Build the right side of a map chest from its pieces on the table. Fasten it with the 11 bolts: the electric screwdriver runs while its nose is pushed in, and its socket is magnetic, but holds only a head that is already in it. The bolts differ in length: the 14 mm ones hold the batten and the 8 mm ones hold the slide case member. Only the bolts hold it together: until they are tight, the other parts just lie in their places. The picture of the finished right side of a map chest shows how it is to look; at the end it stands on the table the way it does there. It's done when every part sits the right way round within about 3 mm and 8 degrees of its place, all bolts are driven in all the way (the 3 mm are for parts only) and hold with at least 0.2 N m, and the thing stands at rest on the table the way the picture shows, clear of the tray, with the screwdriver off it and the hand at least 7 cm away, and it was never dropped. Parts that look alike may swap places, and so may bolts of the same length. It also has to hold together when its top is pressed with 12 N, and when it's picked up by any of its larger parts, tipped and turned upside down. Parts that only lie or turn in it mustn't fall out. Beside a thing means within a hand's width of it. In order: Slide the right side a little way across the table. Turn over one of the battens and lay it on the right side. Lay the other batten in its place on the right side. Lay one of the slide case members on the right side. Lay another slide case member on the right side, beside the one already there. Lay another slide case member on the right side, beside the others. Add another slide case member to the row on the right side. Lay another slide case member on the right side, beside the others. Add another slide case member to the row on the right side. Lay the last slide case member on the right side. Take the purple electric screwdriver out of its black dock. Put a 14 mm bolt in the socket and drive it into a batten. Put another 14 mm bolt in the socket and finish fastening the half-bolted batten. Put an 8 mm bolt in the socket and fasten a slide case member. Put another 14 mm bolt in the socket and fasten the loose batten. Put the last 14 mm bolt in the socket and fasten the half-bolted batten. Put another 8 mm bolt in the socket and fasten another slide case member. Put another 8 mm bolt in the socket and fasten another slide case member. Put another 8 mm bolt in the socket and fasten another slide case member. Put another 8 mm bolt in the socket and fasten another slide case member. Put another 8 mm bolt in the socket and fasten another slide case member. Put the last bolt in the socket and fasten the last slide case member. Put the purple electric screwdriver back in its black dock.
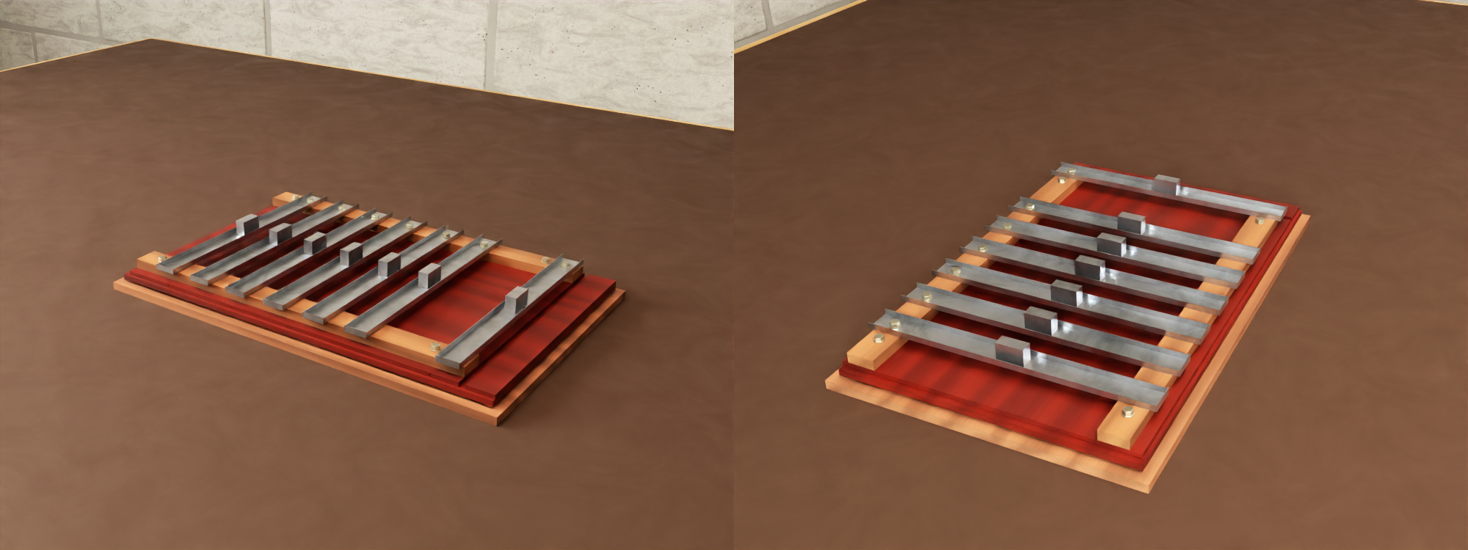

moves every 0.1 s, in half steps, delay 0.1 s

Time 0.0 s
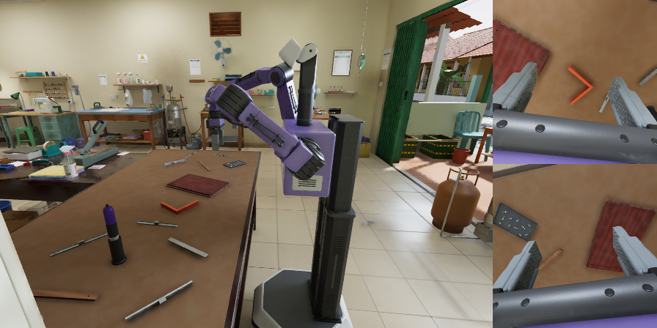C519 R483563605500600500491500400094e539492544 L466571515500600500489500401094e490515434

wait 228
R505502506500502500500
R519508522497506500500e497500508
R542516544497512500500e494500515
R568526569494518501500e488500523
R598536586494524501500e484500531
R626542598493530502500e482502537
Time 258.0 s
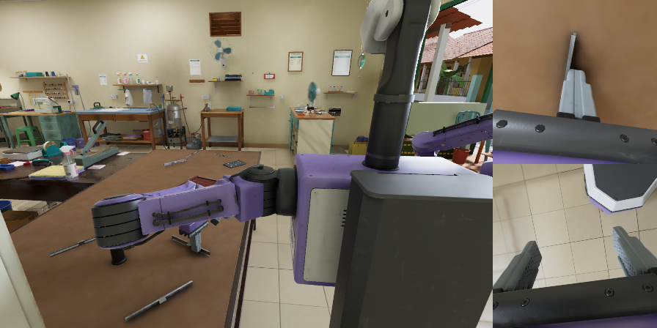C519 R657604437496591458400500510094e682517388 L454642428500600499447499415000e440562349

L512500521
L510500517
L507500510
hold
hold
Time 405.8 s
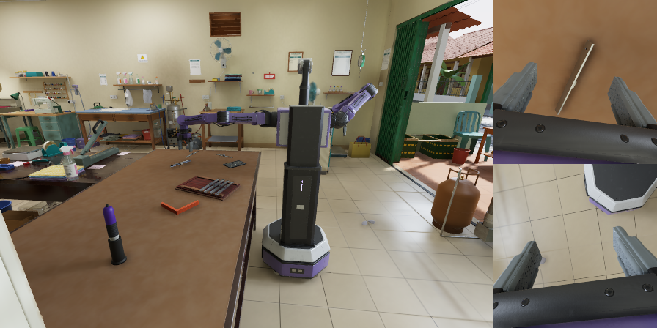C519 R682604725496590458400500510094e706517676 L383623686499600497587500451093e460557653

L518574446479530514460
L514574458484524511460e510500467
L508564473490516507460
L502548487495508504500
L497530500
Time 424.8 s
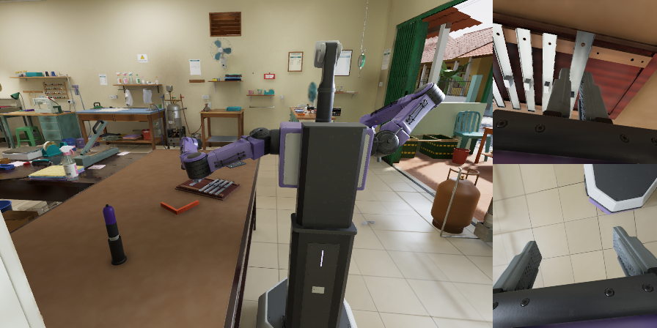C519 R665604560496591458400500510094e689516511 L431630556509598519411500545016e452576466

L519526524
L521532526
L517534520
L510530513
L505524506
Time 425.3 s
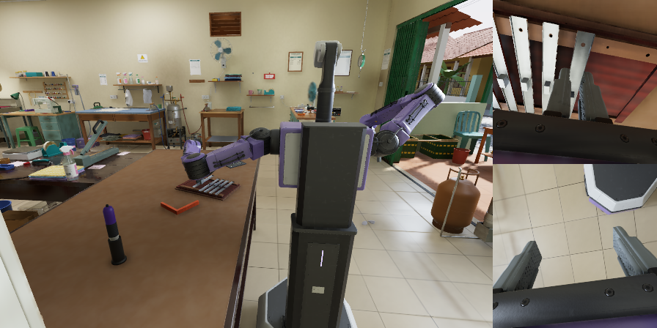C519 R665604560496590458400500510094e689516511 L434635560509598518411500545016e450578469

L502516501
L500508500
L501504498
hold
hold
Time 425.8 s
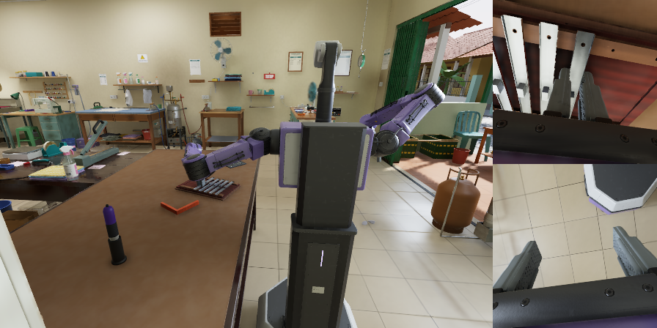C519 R665604560496591458400500510094e689516511 L435638561509598519411500545016e450579470

L500500500
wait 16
L500500500499502502500
hold
L502500501
L502502501500502500500
hold
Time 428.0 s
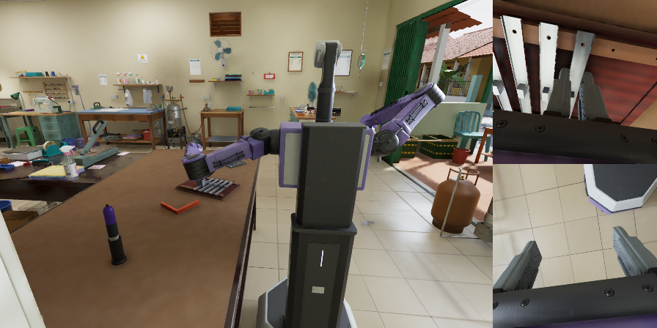C519 R665604560496591458400500510094e689516511 L435638561509598518411499546016e450579470

hold
hold
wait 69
L500500500500500500515
L500500500500500500504
hold
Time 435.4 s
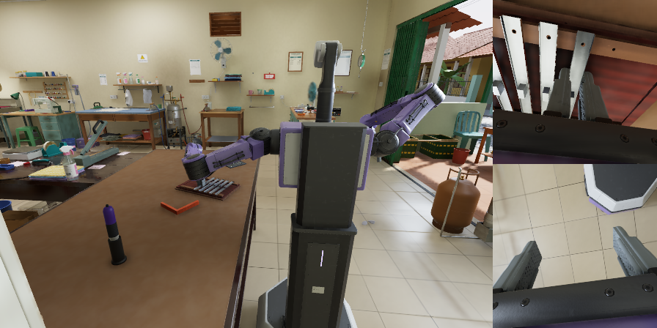C519 R665604560496591458400500510094e689516511 L435639561509598518411499546031e450579470

hold
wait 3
L498498499
L498496499
L500494497
L501486498
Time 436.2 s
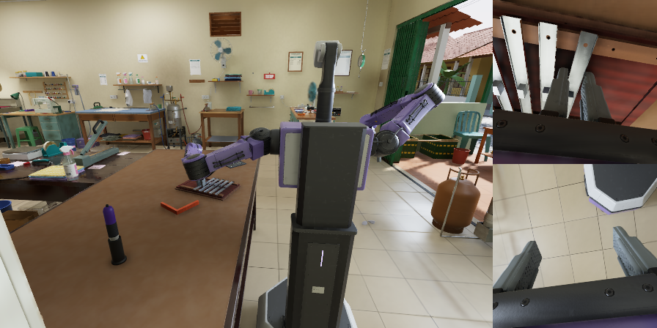C519 R665604560496590458400500510094e689516511 L435638561509598518411499546020e450579470

L503474500
L503460502500502500500
L504448505500508500500
L502446514497520500500
L503450525497536500500
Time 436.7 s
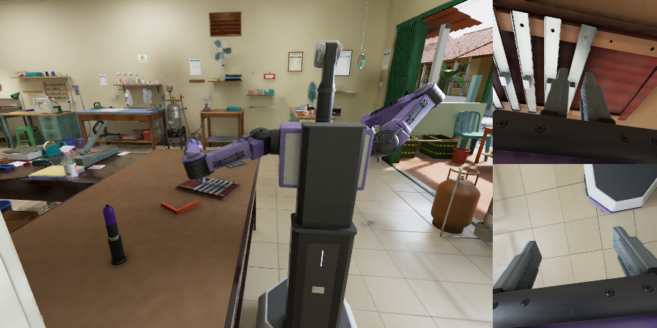C519 R665604560496590458400500510094e689516511 L435632561509598518412499548020e450577470

L505460536496556502500
L508470549498572503500
L508478556496584505540
L509482562496590505540
L507484563498592506540
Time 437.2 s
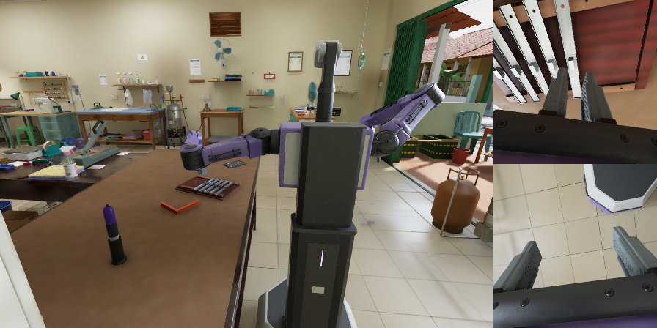C519 R665604560496591458400500510094e689516511 L436624568514598512438500578036e445571480

L507484563498592506534
L507484560500590507500
L507484558500590507500
L505484559501590506500
L505484564501592506500
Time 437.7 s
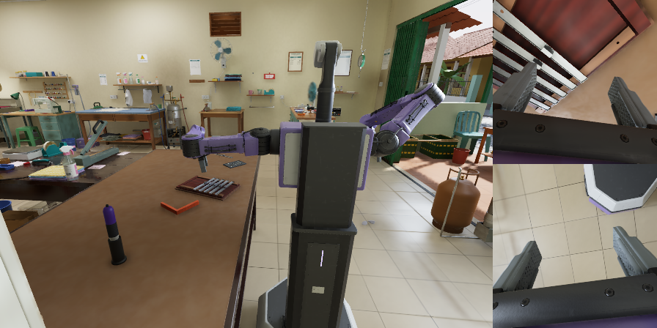C519 R665604560496591458400500510094e689516511 L437621581514599500500500600094e441564499

L505486566504592505500
L506488565504592505500
L506490565504590505500
L506492565505590506500
L506492565506590505500
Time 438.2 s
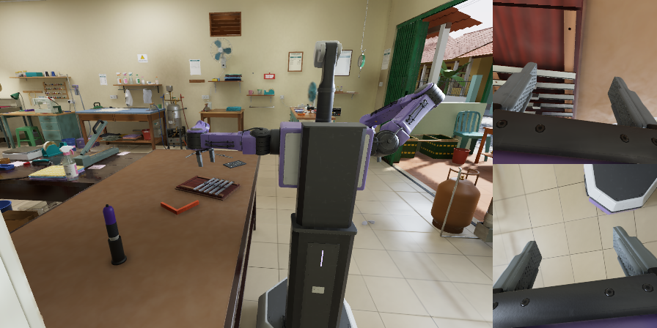C519 R665604560496591458400500510094e689516511 L438618595508599494562500578094e443561516

L506492565508592503500
L506492565506592502500
L505494569506592502500
L505496569506590502500e529496562
L505496569507590500500
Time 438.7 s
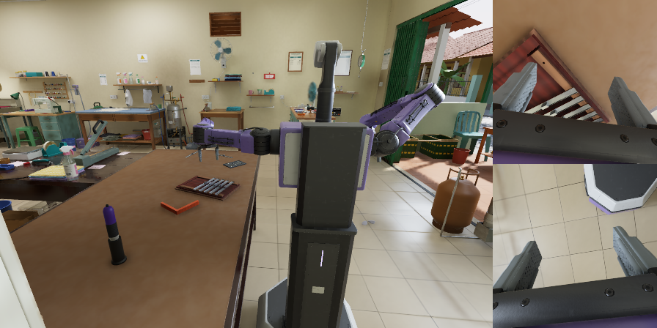C519 R665603560496591458400500510094e689516511 L439617609502600495598499522094e448558529

L505496566507590500500
L506494565508588499500
L508494556506578499500
L506496545506564499500
L504498531503544500500
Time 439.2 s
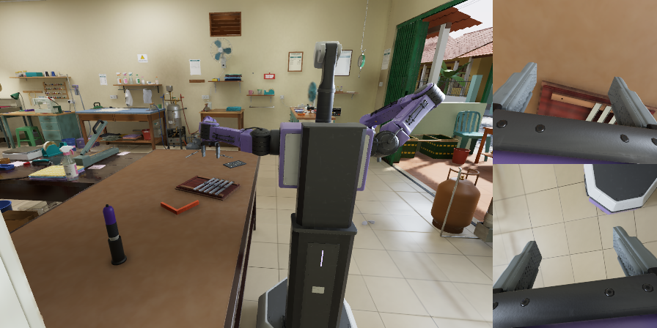C519 R665603560496591458400500510094e689516511 L440616624500600499591499459094e455557542

L500500517503526500500
L500500507
hold
hold
hold
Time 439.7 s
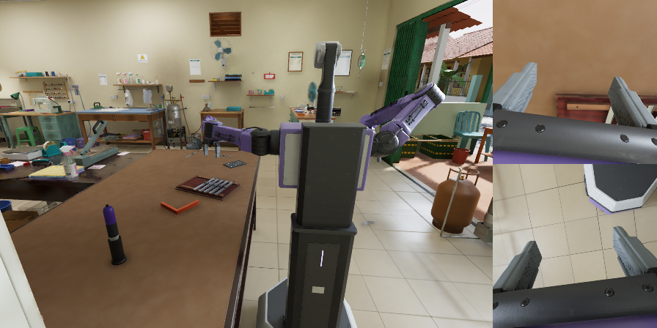C519 R665603560496591458400500510094e689516511 L441615628501600500581499441094e457557545

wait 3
B503500500
B510500500
B521500500
B531500500
B542500500
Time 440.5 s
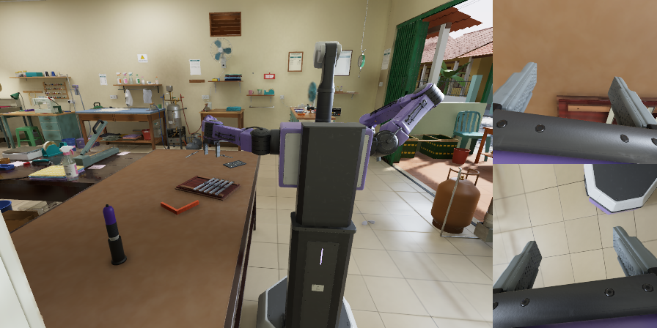C519 R665603563496591458400500510094e689516514 L441615631501600501581500441094e458557549

B550500500
B558500500
B564500500
B570500500
B573500500
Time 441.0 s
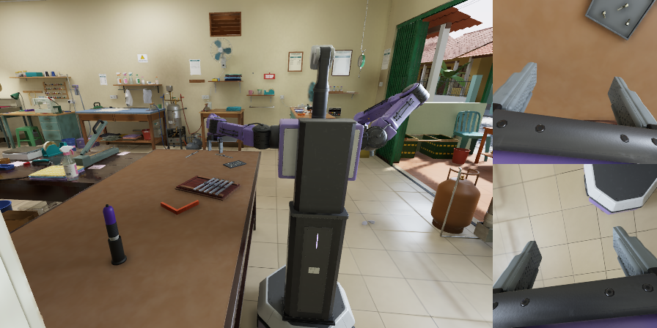C519 R668603589496591458400500510094e692516540 L444615657501600500581500441094e460557575

B574500500
B574500500
B572500500
B568500500
B562500500
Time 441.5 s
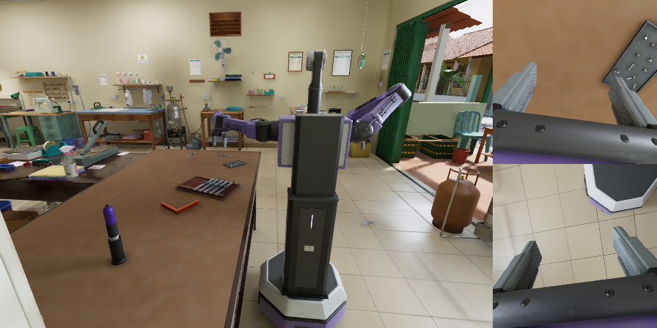C519 R672604626496590458400500510094e696516576 L448615694501600500581499441094e464557611

B556500500
B548500500
B539500500
B529500500
B518500500
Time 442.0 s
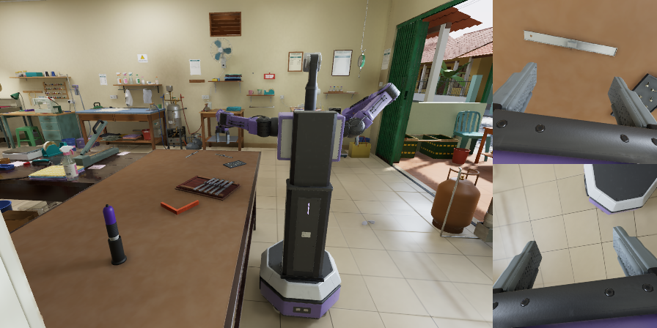C519 R675604653496590457400500510094e699516603 L450616721501600500581499441094e467557638

hold
hold
hold
hold
hold
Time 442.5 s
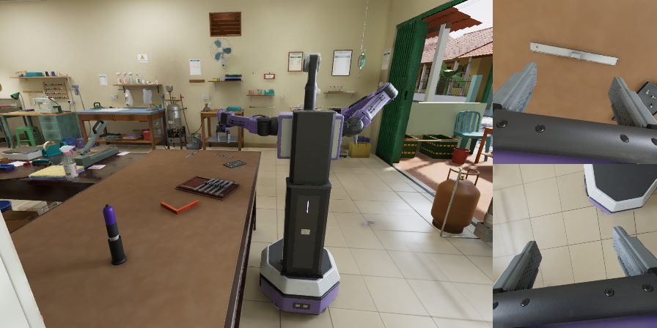C519 R675603656496591458400500510094e699516608 L451615724501600500581499441094e468557642

hold
hold
hold
hold
hold
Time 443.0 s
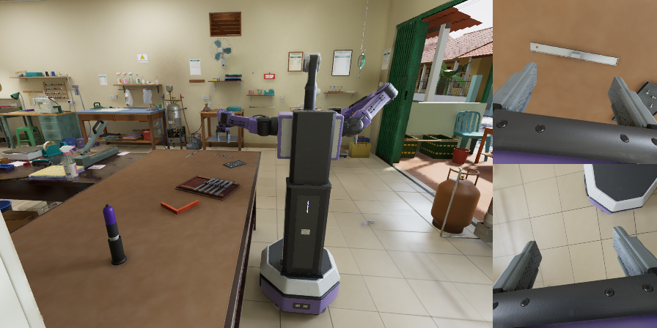C519 R675603656496591458400500510094e699516607 L451615725501600500581499441094e468557642

hold
hold
hold
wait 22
L500500500500496500460
L499504502501488498460
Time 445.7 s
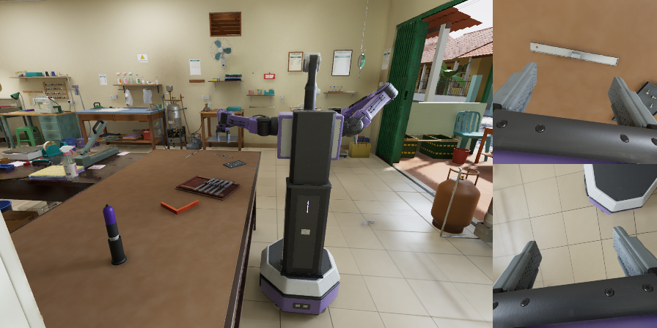C519 R675604657496590458400500510094e699516607 L451615725501600500581499441093e468557642

L498510503504474498460
L494518505507456498477
L490526507508438499500
L486532509510424497500
L484538511510416497500
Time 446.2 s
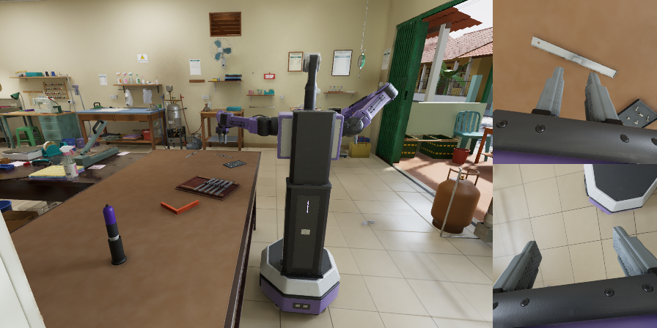C519 R675604657496591458400500510094e699516607 L450619726501600504594500466030e467558642

L483540512511412498500
L483542512512412501500
L483542510513410502500
L481542508512410504500
L480544507512410504500
